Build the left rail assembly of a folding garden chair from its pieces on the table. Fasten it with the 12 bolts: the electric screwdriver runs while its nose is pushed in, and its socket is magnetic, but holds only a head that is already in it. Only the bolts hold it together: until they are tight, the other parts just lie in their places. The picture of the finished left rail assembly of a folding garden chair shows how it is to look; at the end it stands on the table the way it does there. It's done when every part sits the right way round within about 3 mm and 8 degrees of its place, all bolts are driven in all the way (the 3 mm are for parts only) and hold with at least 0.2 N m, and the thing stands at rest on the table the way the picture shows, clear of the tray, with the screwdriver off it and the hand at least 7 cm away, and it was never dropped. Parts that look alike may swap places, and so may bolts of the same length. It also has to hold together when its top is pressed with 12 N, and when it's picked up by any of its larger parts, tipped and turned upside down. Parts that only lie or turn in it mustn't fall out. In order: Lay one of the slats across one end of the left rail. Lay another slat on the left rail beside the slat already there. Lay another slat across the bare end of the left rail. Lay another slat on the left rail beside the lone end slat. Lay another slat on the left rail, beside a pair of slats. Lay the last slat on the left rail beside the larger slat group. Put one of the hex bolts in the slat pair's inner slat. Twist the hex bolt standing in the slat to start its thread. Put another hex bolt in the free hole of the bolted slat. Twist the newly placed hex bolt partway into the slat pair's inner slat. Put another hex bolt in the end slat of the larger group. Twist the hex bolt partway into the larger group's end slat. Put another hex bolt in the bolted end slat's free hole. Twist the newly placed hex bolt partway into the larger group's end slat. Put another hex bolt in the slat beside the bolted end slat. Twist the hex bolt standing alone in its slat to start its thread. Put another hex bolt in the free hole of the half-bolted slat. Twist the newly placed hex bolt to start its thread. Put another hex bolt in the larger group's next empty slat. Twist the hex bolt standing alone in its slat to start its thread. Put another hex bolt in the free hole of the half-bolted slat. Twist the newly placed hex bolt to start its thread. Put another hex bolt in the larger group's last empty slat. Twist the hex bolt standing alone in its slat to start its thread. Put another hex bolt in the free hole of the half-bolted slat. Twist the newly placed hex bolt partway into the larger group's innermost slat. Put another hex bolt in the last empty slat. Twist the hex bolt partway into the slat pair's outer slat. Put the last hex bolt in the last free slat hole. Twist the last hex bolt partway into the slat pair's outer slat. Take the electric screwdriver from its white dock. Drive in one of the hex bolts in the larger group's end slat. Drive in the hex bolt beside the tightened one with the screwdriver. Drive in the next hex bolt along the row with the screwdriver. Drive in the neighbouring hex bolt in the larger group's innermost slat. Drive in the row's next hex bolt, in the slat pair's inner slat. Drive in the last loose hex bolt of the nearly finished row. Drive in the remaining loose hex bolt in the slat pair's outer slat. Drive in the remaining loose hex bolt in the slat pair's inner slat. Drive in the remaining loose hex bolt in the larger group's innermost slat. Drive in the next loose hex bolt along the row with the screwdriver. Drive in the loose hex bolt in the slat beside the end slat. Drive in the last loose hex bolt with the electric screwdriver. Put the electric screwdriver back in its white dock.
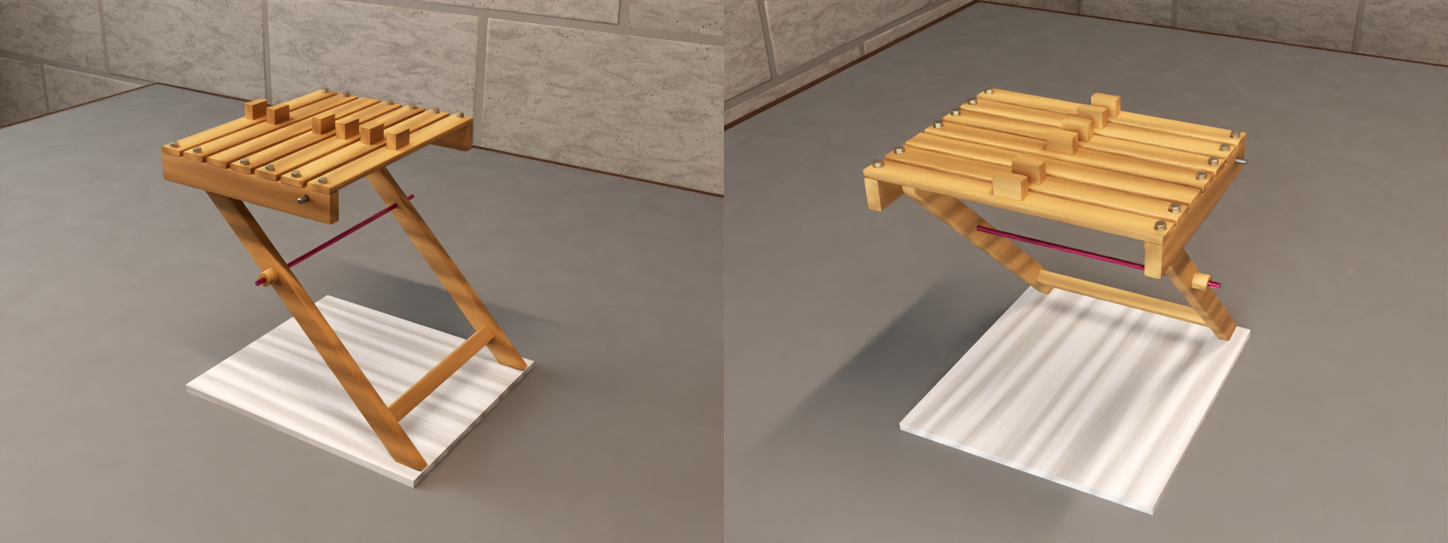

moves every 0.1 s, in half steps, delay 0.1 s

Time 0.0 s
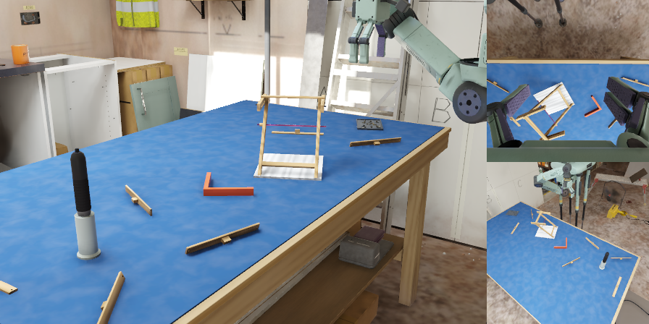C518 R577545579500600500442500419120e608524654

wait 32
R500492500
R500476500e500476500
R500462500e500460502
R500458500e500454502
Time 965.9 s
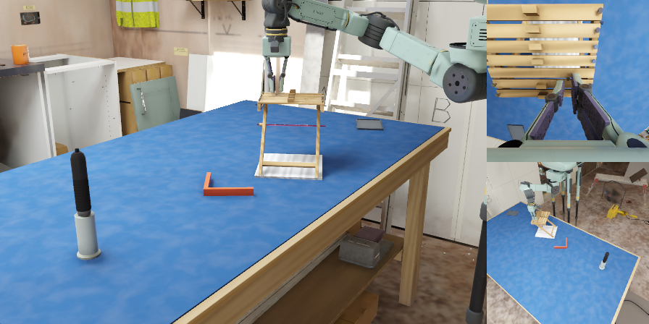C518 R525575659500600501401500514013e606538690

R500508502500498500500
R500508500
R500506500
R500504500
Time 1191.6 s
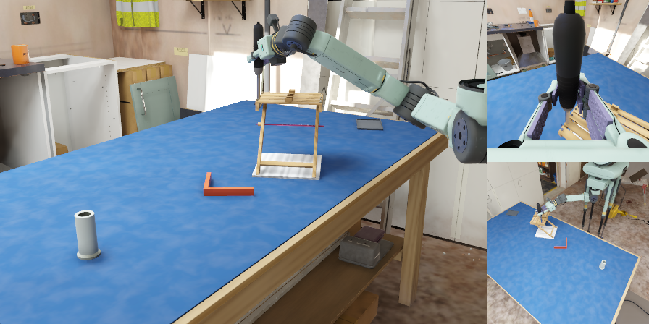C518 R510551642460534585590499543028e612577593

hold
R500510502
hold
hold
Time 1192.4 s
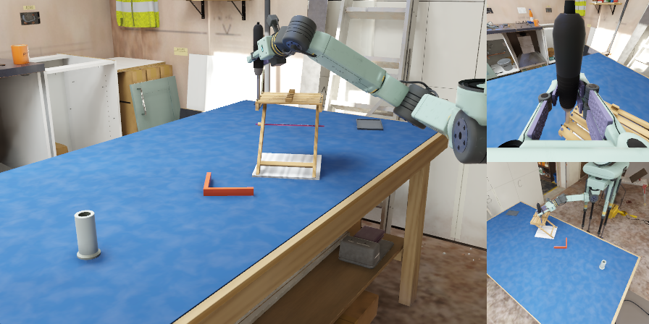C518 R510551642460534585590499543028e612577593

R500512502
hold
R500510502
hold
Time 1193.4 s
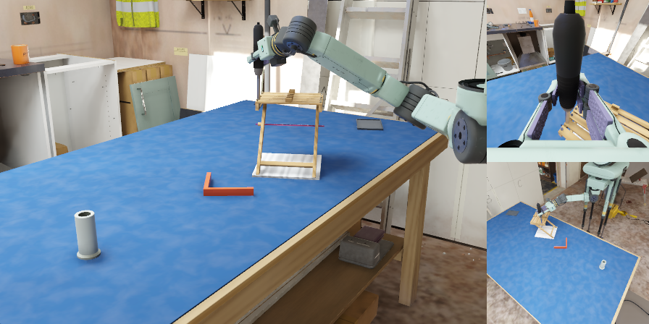C518 R510551642460534585590499543028e612577593

hold
hold
hold
hold
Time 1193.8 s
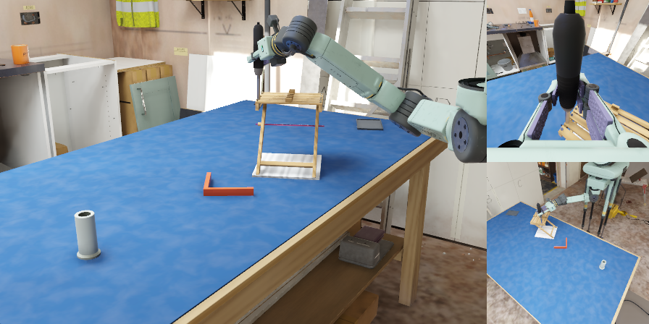C518 R510551642460534585590499543028e609582593

hold
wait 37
R498508504
R500502508494500498500
R500498512490500500500
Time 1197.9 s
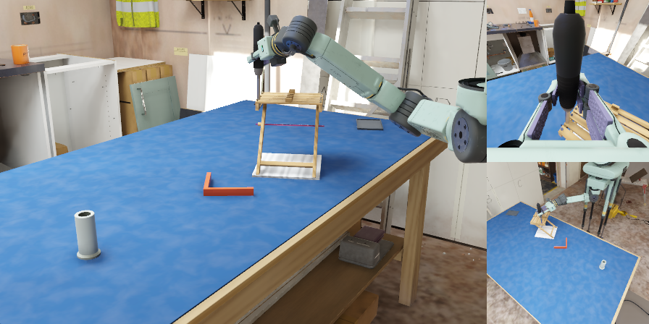C518 R510551642460535585590499543028e609581593

R502502518484500502500
R502506524480500502500
R504506528476500502500
R504506530474500504500
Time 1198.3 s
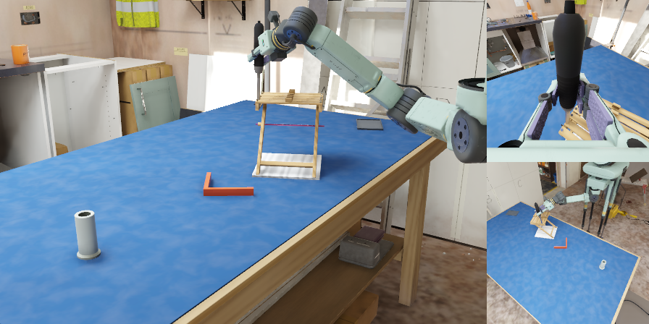C518 R511551646459545579590506543028e607578593

R506508532472500504500
R504506530474500504500
R504506526478500502500
R504502518484500502500
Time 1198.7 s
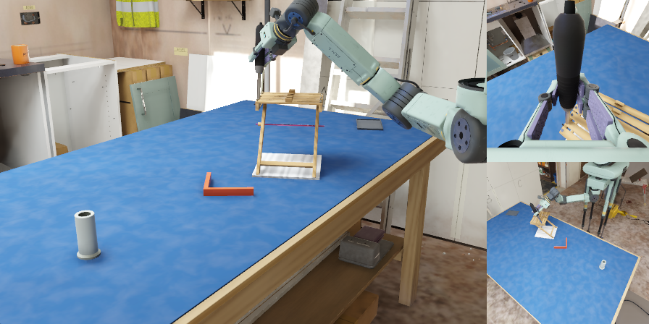C518 R512552651457558570590517541028e604576592

R504496510492502502500
R502492502
R500486498500500500500
R498482494502498500500
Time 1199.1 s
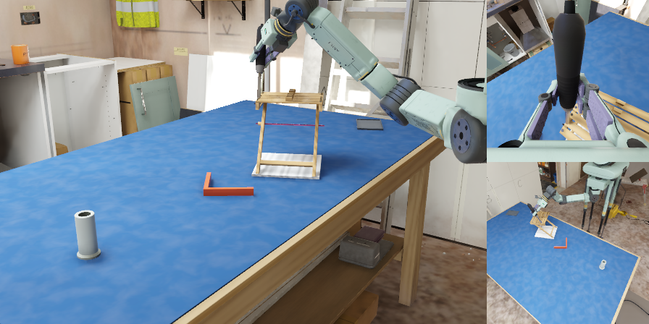C518 R512552654457562566590521539028e603574592

R498480484508500500500
R496482474518500498500
R492482462528500496500
R490482452532502494500
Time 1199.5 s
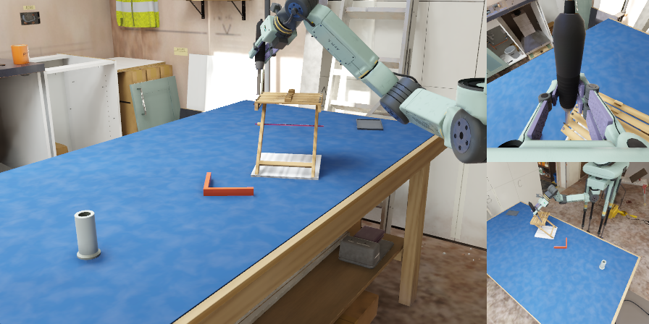C518 R512549651457558569590518540028e604573592

R490482448534502494500
R492482454532500494500
R492486462526500496500
R494490472518500498500
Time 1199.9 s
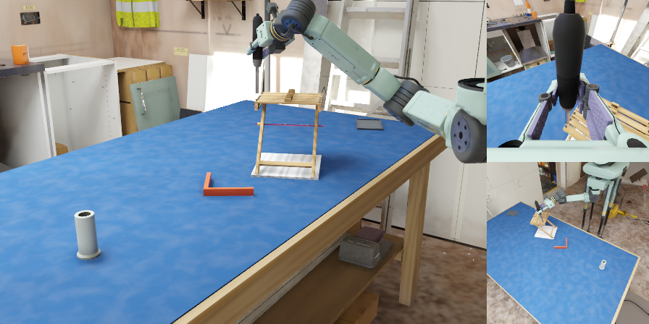C518 R510545641460541582591504542028e606575593

R496494486510500498500
hold
hold
hold
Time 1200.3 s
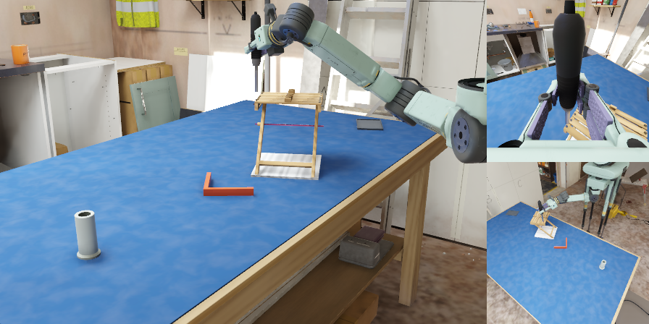C518 R509544638461535585591498542028e606574593

Re522470504
hold
hold
R500500498
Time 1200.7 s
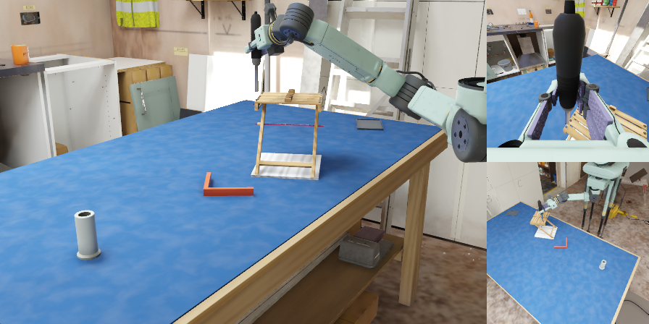C518 R509544638461535585591499542028e609571593

hold
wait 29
R500500498
R502504498
R502508498500500502500
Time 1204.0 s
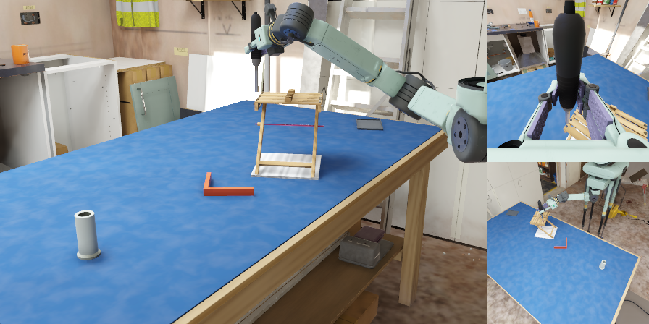C518 R509544637461535585591499542028e609571593

R502512498
R502512496
R502510496500498500500
R500508498
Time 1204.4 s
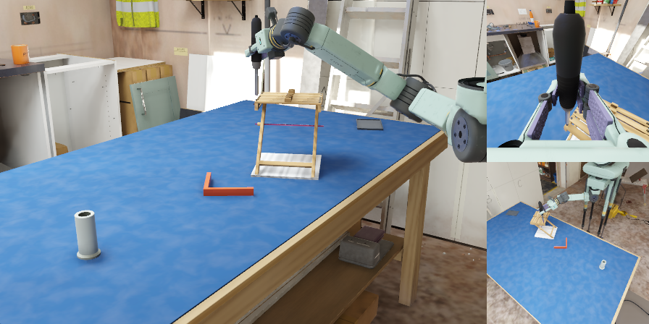C518 R509546637460535585591499542028e610573593

R500508500
R500508500
R500508498
R500510498
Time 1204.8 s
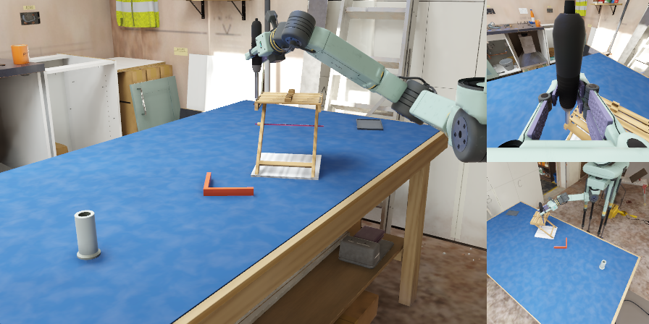C518 R509548637460535585590499543028e611574593

R500512500
R500514502
hold
hold
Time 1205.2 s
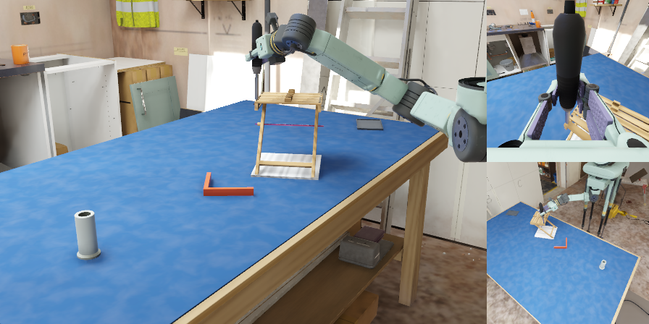C518 R509549637459534585590500543028e611576593

R500508500
hold
R500510500
hold
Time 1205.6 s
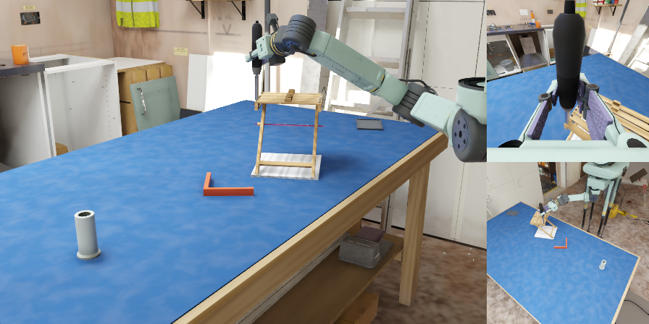C518 R509550637459533585590500543028e611576593

R500510502
R500510502
hold
R500510500
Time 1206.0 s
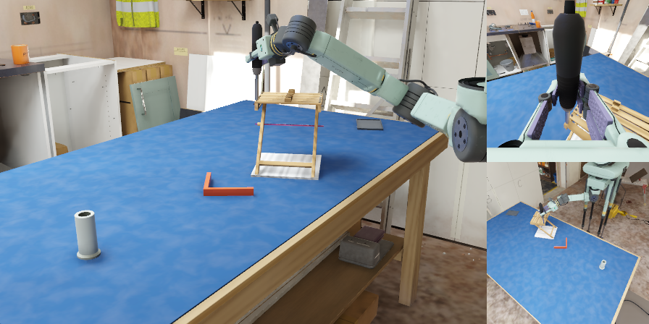C518 R509550637459534585590500543028e611576593

hold
R500512502
hold
hold
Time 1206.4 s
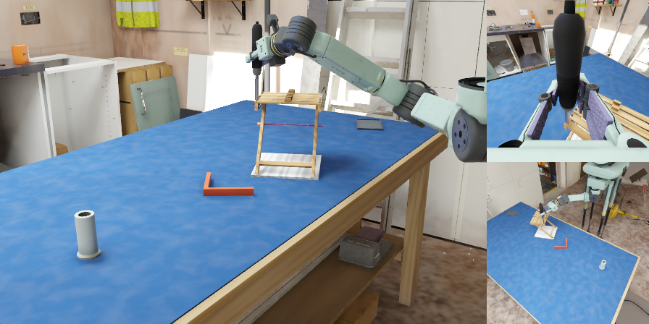C518 R509550637459533585590500543028e612576593

hold
hold
R498510500
R498512500
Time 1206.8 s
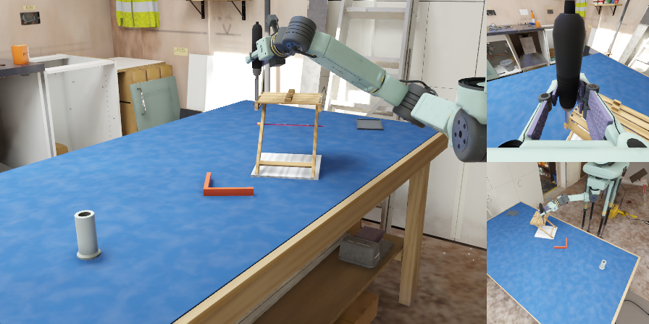C518 R509551637459534585590500543028e611576593

hold
R500510502
R500510502
hold
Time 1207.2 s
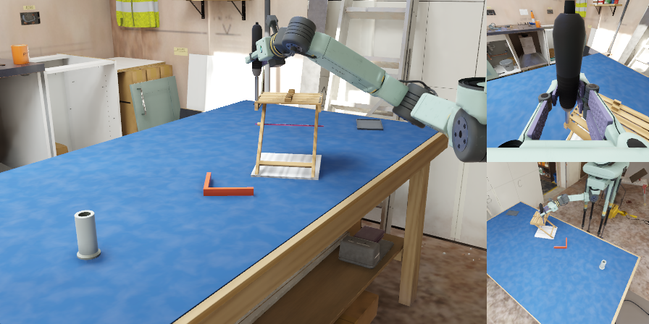C518 R509551637459533585590500543028e611576593

hold
R500512500
hold
hold
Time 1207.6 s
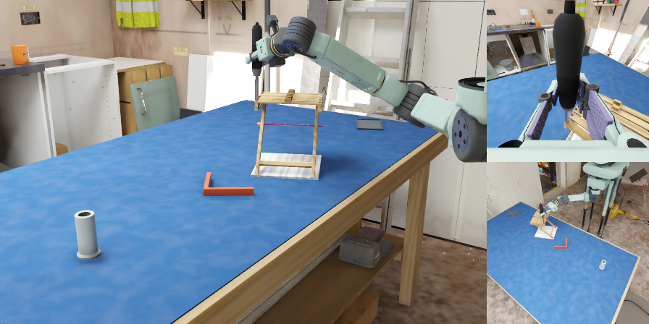C518 R509551637459533585590500543028e612576593

hold
hold
hold
R500512502
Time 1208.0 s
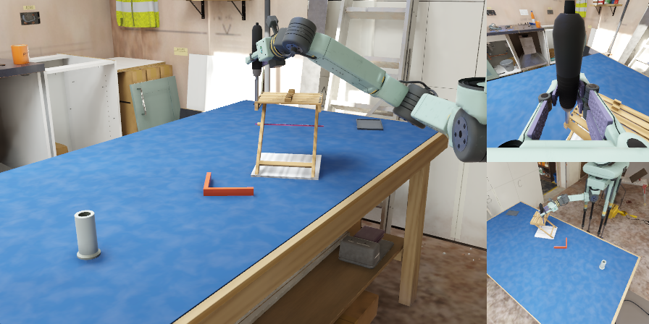C518 R509551636459533585590500544028e612577593

hold
hold
hold
hold
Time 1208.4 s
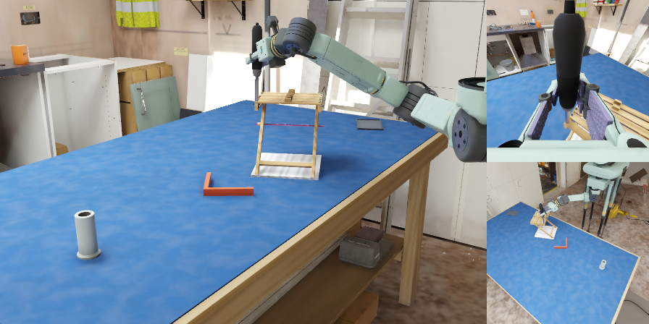C518 R509551637459533585590500543028e612577593

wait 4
R500512502
hold
hold
hold
Re476540494
hold
R498514502
hold
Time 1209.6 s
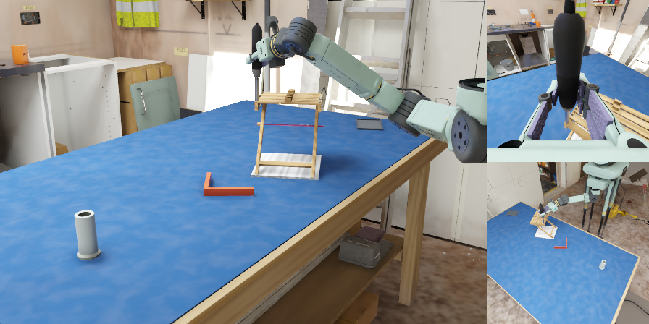C518 R509551637459533585590500543028e609582593

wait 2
R500504504496500500500
R500498508492500500500
R502500516484500500500
R502506522480502502500
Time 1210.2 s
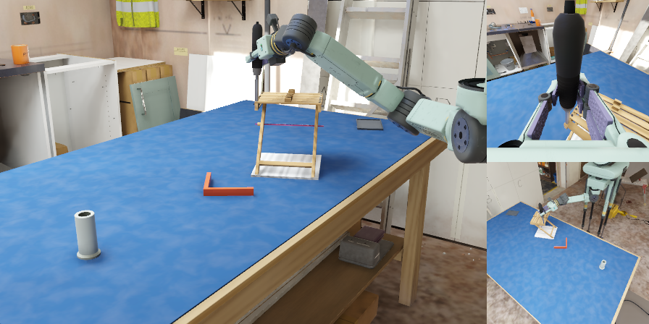C518 R509550638459536584590502543028e608581593

R504508526476502504500
R504506528474500504500
R504508530472500504500
R504508530472500504500
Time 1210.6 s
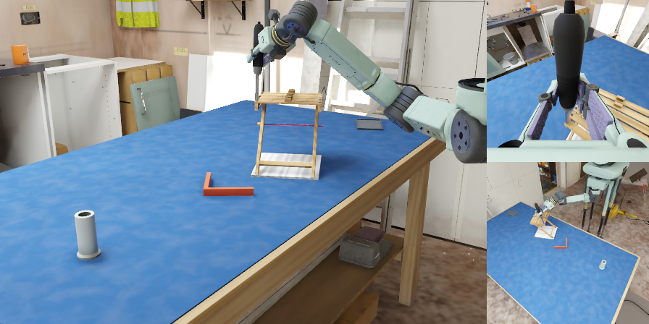C518 R510551643458550576590512542028e606579592

R504506526476500504500
R504504522478500504500
R504500512488500502500
R502494504
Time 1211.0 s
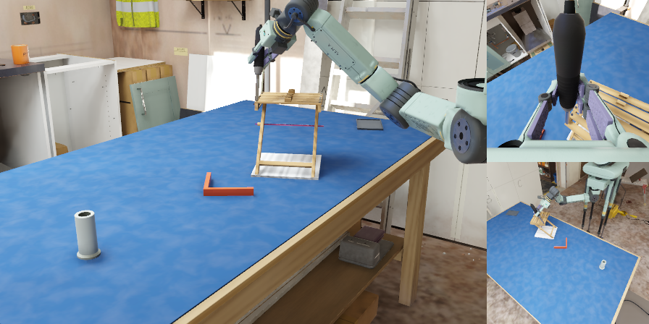C518 R511553648456561566589522539028e603576592

R500490500
R500486498
R498480488506500498500
R492474474514500498500
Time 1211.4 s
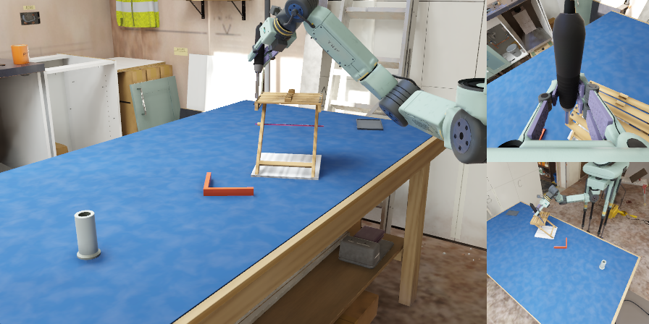C518 R511551648456561566589522539028e603574592

R484470458524502496500
R480468446530502494500
R476466438534500494500
R476466436534500494500
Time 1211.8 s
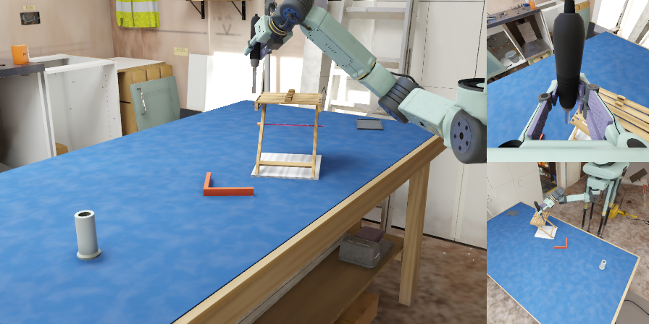C518 R507544637459547578590509542028e602572592

R480474446530502494500
R486480462522500496500
R492488478512500498500
R498494492
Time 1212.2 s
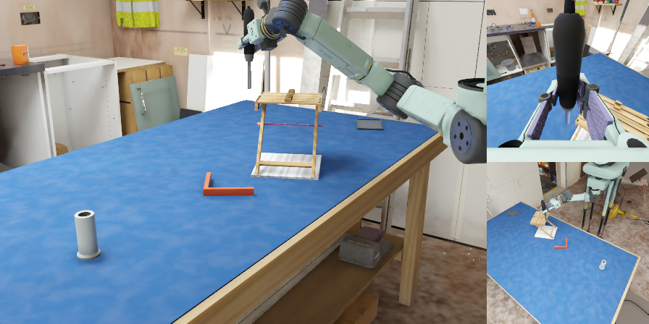C518 R504539629461535585591499542028e600569592

hold
hold
hold
Re520468502
hold
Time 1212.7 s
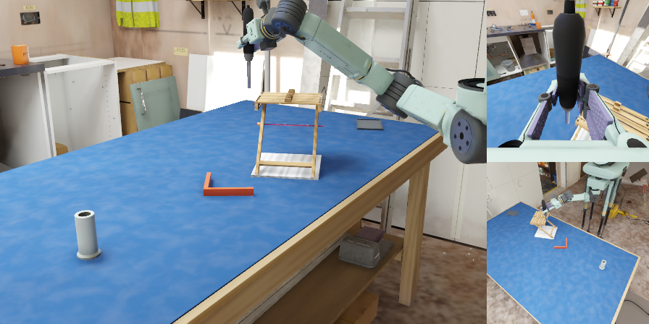C518 R503539629461535585591499542028e602567592

hold
hold
hold
R498500496500498500500
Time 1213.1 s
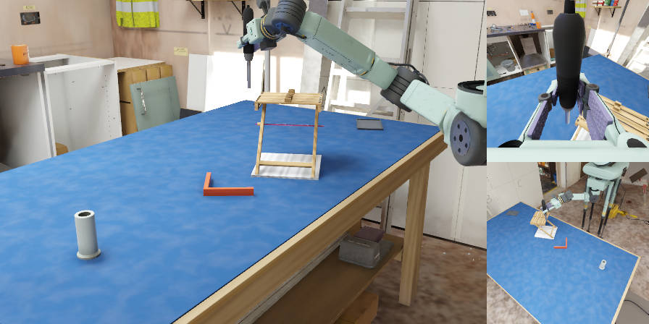C518 R504539629461535585591499542028e603565592

R494502488e504492500
R484506472500494500500e506480500
R470510454500490500500e506466498
R458514438500486502500e498466496
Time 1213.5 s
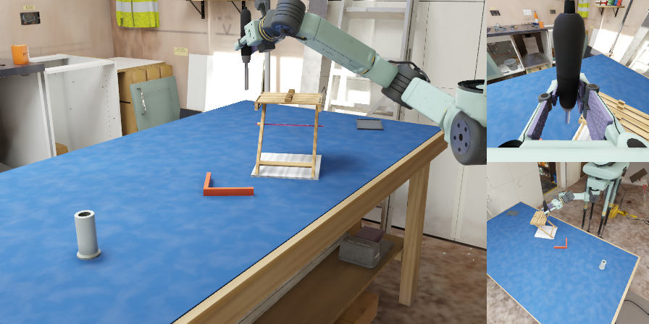C518 R501540625458535584589499545028e603563592

R450520424500484500500
R446522416500482500500
R446524414500480500500
R448524418500480500500
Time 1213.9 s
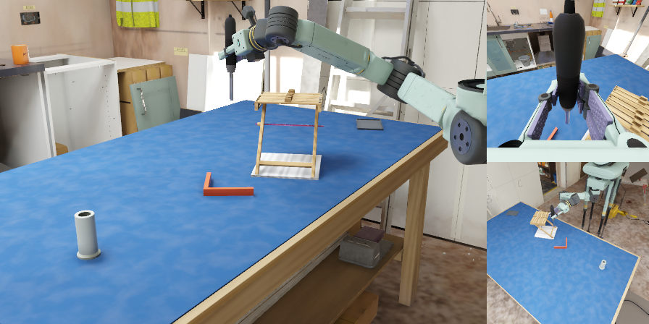C518 R490545608449535579584500555028e600560591

R446524416498480500500
R442524414498480500500
R440522414500482500500
R438520412500480500500
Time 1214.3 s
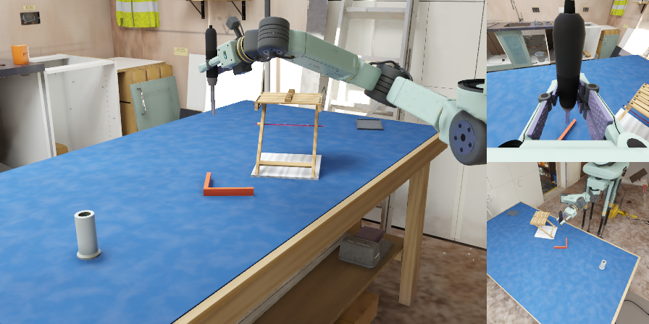C518 R478550591438535570575500566028e591562589

R438520412500480500500
R442522412500480500500
R448524414500482500500
R446524412500480502500
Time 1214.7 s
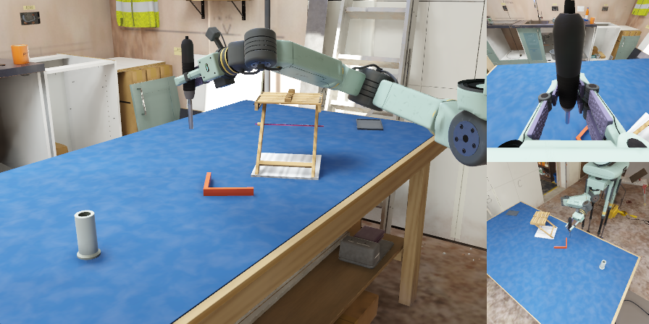C518 R464556570428535560564500577028e577564583

R444520412500480502500e456504474
R444518410500480500500
R446518410500480500500
R444518412500480500500
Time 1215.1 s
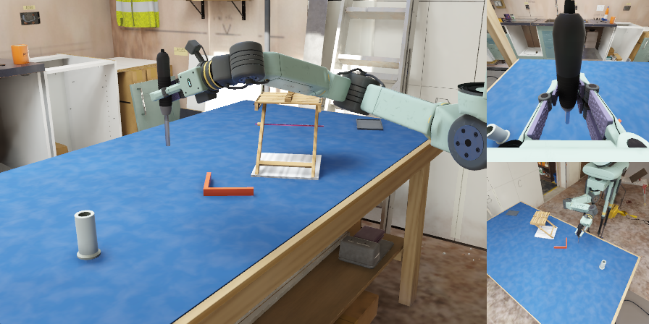C518 R452560551420535549552500585028e567565577

R442524414500480500500
R440524412500480500500
R444522412500480502500
R446520414500480502500
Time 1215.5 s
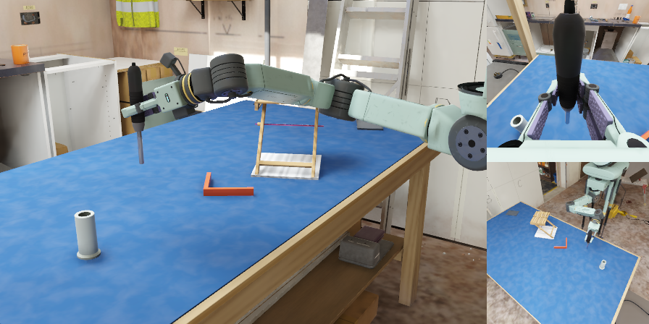C518 R439565533414535537540500592028e556567569

R448524418500480500500e462506460
R448524420500482500500
R448522418500480500500
R450516420500482502500
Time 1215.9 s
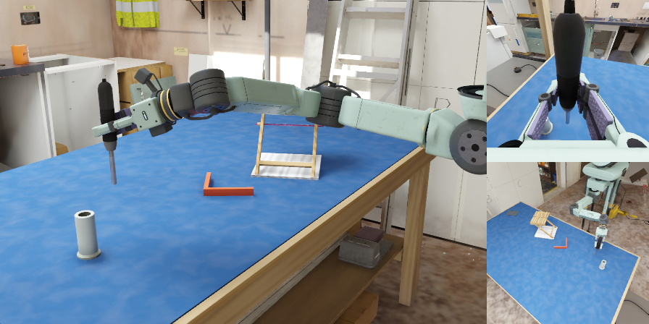C518 R429570518410535527529500596028e550569562

R456518426500484502500
R466516440500486500500
R478508460500490500500
R490502478
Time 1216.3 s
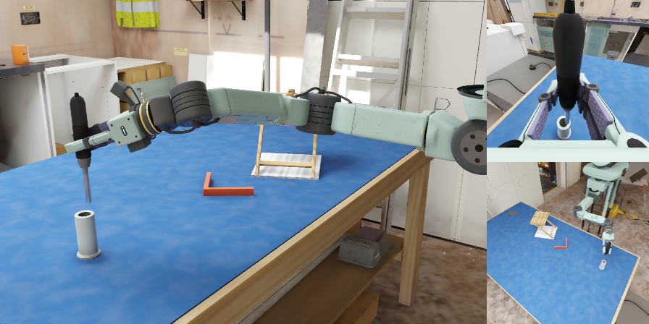C518 R420574503408535517518500598028e543571553

R496498492
hold
hold
hold
hold
